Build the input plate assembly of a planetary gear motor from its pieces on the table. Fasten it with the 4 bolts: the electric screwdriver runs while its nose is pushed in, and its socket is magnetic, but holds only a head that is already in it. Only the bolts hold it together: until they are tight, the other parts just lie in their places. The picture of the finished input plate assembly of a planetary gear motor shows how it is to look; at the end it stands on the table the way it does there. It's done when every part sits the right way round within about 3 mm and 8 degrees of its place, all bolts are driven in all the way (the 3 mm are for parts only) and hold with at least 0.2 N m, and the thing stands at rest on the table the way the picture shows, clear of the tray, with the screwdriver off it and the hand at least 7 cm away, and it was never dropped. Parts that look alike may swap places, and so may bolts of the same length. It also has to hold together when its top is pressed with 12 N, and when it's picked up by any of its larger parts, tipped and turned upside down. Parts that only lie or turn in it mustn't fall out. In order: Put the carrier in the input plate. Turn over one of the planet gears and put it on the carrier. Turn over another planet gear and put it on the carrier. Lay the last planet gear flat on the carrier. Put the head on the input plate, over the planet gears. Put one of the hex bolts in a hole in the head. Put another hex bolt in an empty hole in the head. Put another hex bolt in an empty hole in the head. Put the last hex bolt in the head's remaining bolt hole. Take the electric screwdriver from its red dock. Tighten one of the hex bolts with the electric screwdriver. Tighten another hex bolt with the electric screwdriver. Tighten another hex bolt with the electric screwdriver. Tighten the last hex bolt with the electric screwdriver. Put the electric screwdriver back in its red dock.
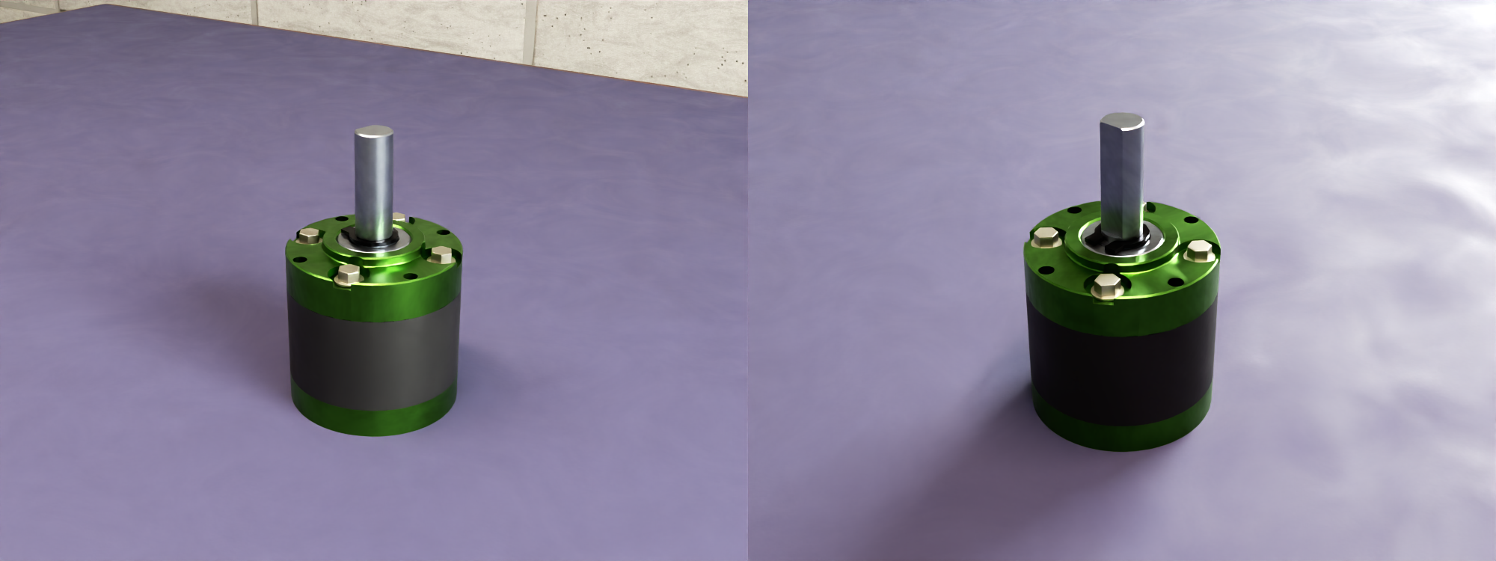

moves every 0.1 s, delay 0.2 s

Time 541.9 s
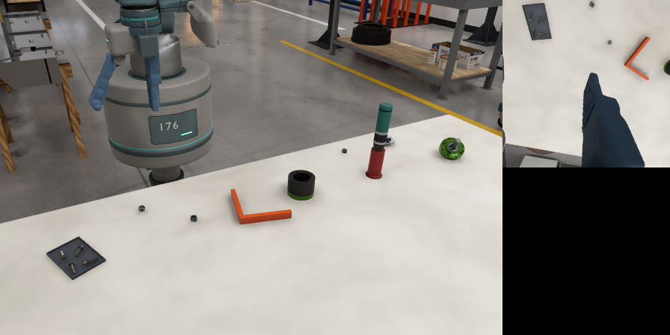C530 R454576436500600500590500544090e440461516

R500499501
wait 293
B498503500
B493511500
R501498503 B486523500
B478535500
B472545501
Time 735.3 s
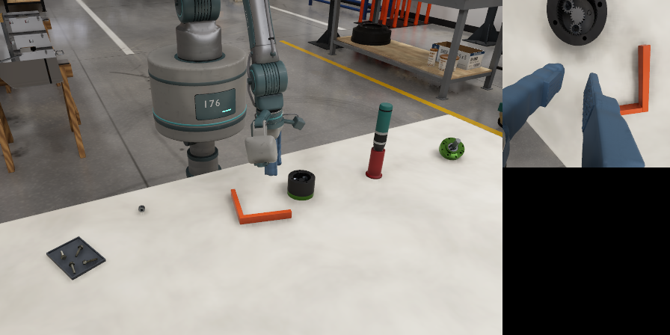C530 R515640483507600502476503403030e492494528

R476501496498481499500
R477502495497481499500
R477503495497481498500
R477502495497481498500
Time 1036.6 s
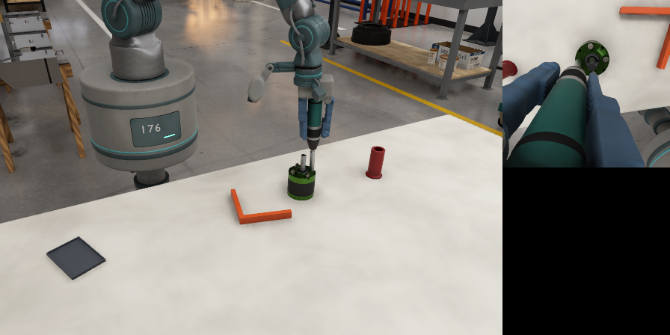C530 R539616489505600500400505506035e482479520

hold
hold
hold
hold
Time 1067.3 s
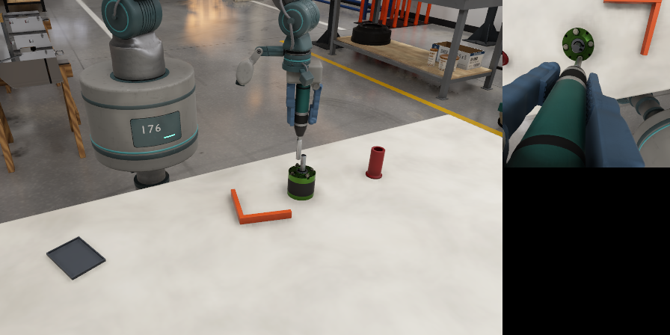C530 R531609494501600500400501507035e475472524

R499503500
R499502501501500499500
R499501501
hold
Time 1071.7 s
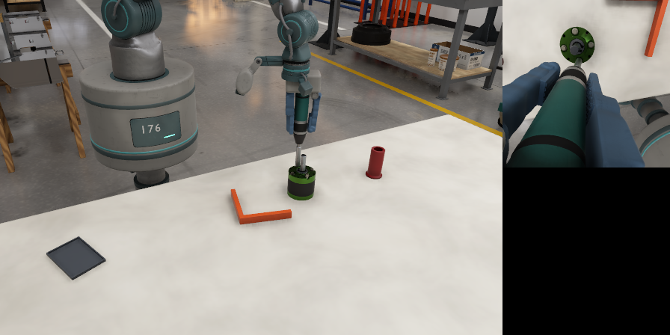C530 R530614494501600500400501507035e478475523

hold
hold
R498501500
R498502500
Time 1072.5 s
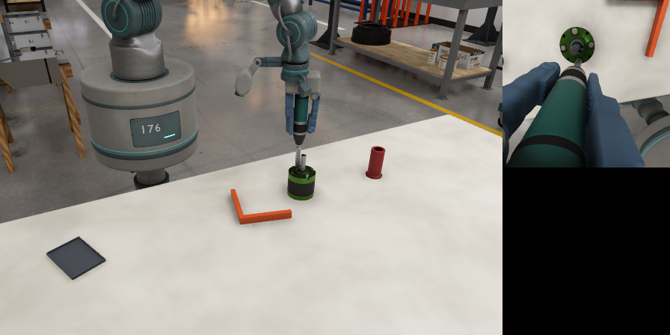C530 R530615494502600501400502506035e478475522

R498503499
R498503499
hold
R497504499
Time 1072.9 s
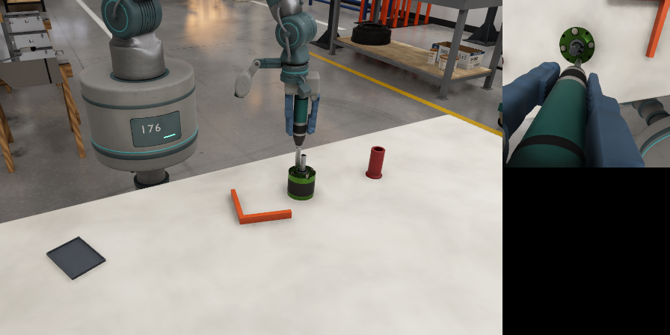C530 R530615493503600501400502506035e478476522

hold
hold
hold
R497504499
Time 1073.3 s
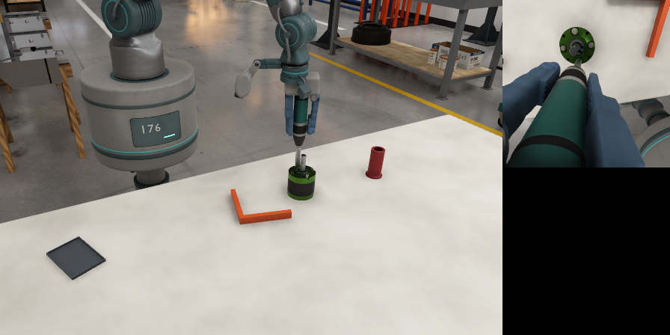C530 R530616493503600501400503506035e478476521

hold
hold
hold
R498504499
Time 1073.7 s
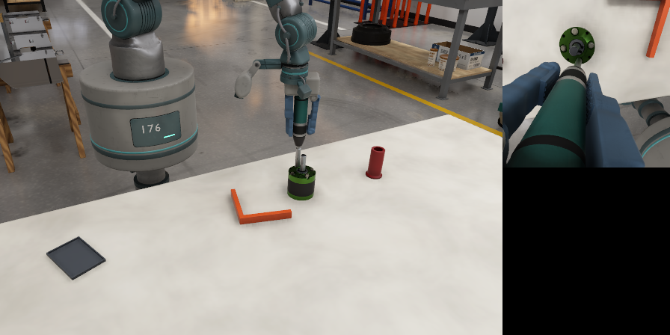C530 R530616493503600502400503506035e478476521

hold
hold
R497504499
hold
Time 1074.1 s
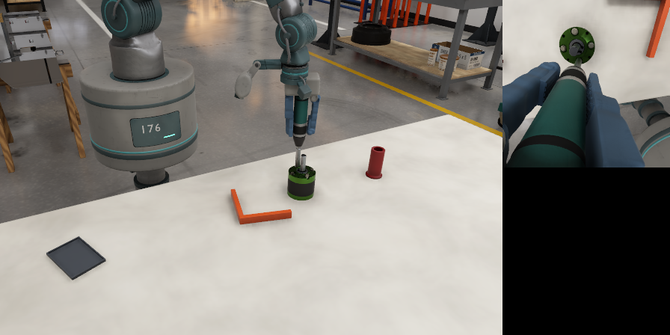C530 R530616493502600502400502506035e479476521

hold
hold
R497504499
hold
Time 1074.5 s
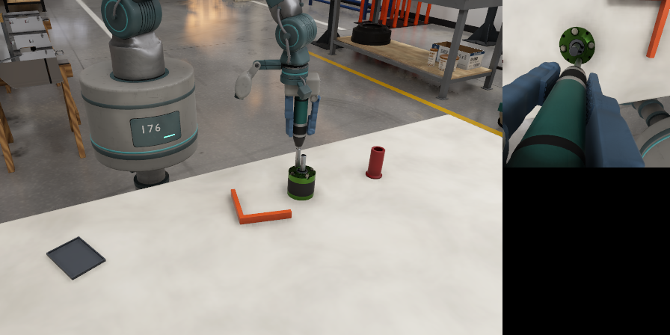C530 R530616493503600501400502505034e479476521

hold
hold
hold
hold
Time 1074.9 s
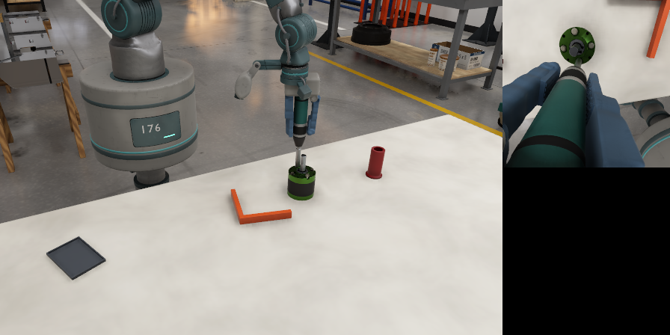C530 R530616493503600502400503506035e479476521

R497505499
hold
R497504499
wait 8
R498502500
R499500501
R499498502
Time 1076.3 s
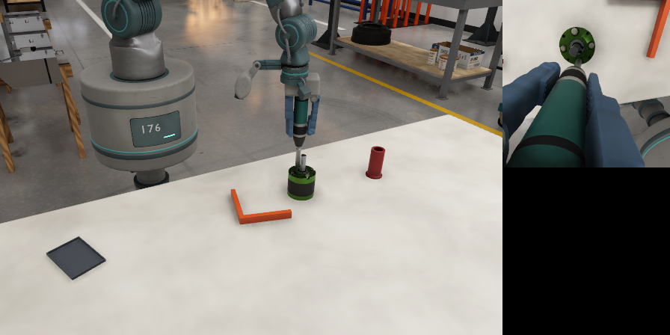C530 R530616493503600502400503506035e479476521

R499495502
R499494501
R498493501
R498490501
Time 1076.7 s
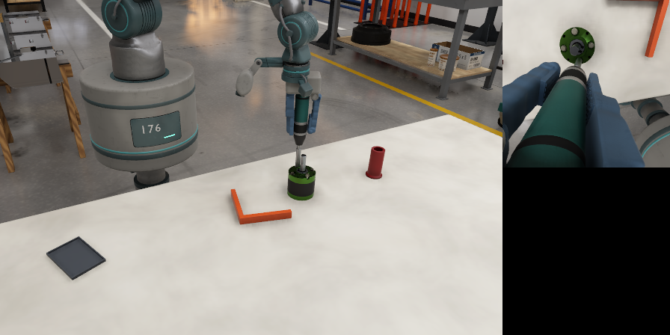C530 R531615494501600500400501507035e479476522

R498489501
R499490501
R499491500
R499491500
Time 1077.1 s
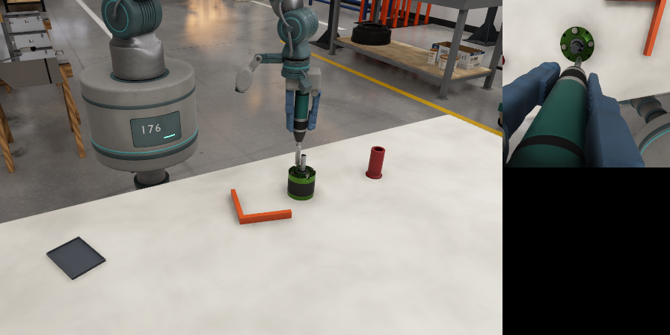C530 R530613494501600500400501507035e477474523

R499493500
hold
hold
hold
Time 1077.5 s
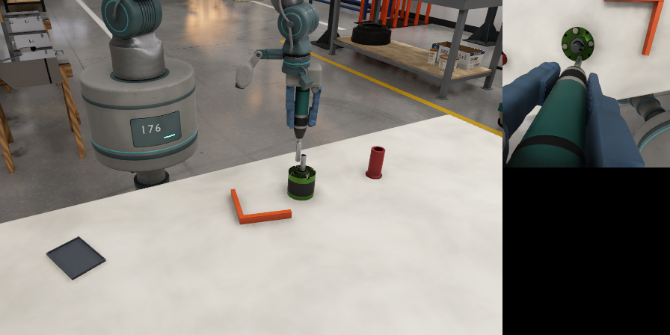C530 R531610494501600500400501507035e476473524

hold
R498497501
hold
hold
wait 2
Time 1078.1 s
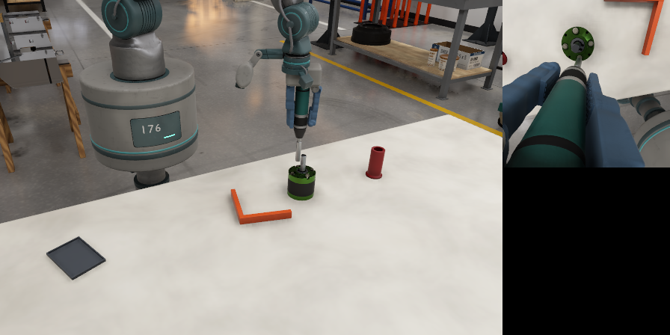C530 R530610494501600501400501506035e476473524

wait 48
R499491500
R499482499500501500500
R500470497500504500500
R501461495500506499500
R506457489500509499500
R510459482500511500500
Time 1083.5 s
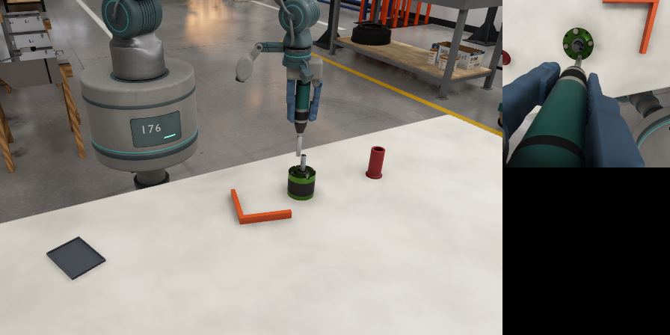C530 R531605493501600501400501509035e473470525

R511484479500512500500
R509514481500510500500
R505532486500508500500
R502531491500506499500
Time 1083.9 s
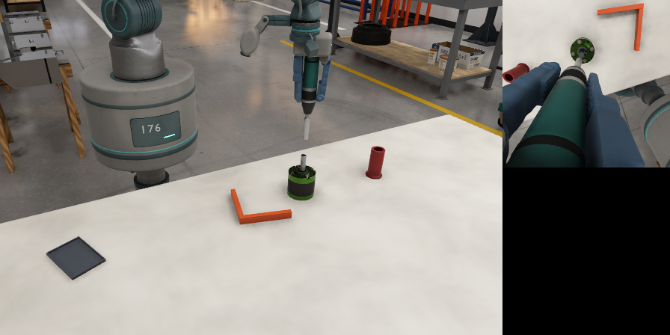C530 R534591487501600500403501523035e469468526

R500523496
R498516499499501499500
R499508500
hold
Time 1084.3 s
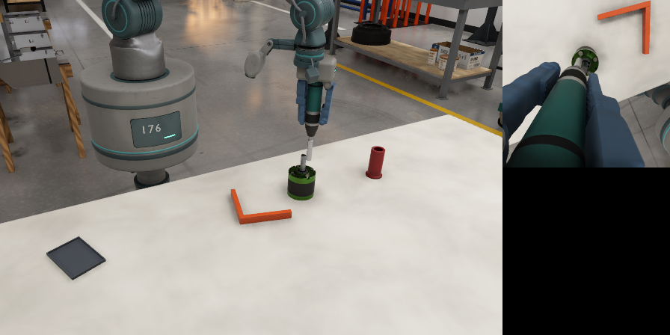C530 R536604482502600501405501531035e476475520

hold
hold
hold
hold
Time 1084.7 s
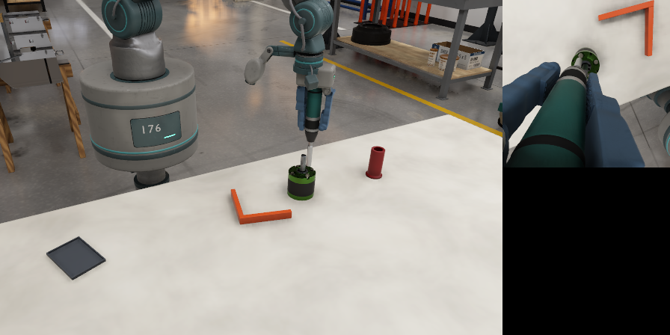C530 R536607482502600500405501532035e477476519

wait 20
R498498500
R498500500
R498502499
R498503498
R498503498
R498504499
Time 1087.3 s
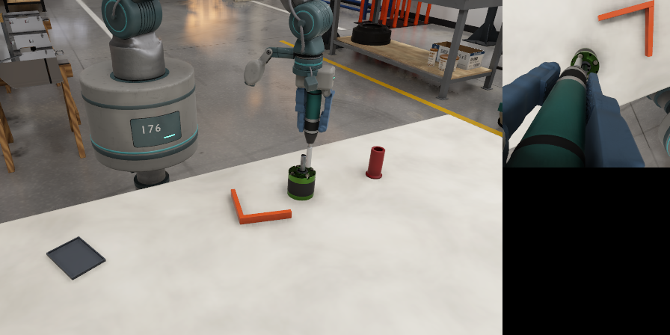C530 R536608482502600500405501532035e477476519

R498504500
R498504500
R499503500
R499502500
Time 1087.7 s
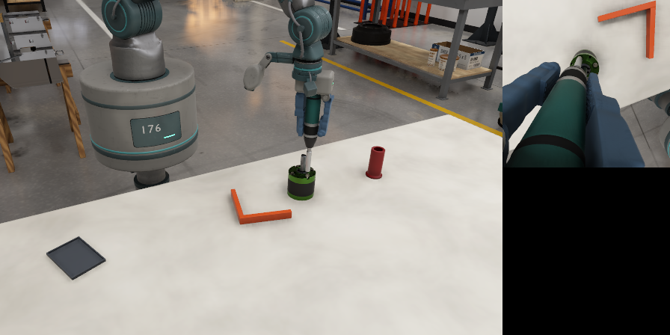C530 R536610481502600500405501532035e478478518

R499500501
R498499501
R499499501
R499499500
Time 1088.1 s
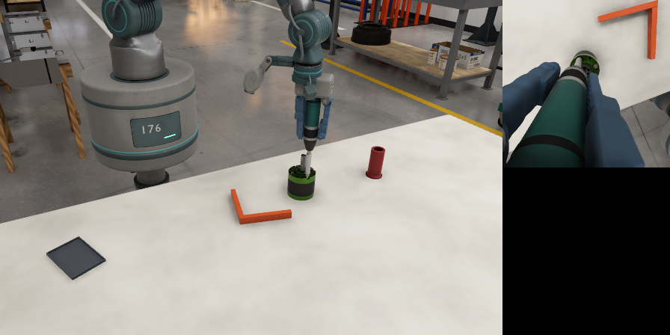C530 R536612481502600500405501532035e479478517

R500500500
hold
R499499501500501499500
R498499501
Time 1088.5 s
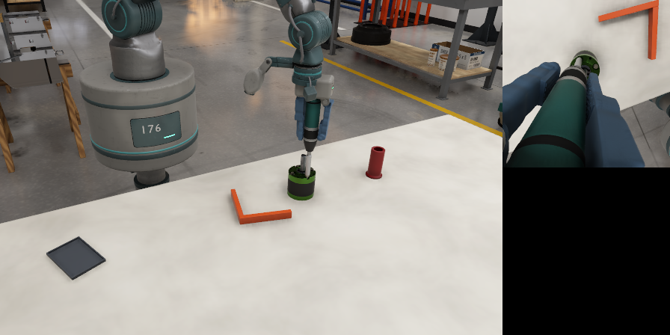C530 R536613481501600500405501532035e480479517

hold
R499499501
hold
hold
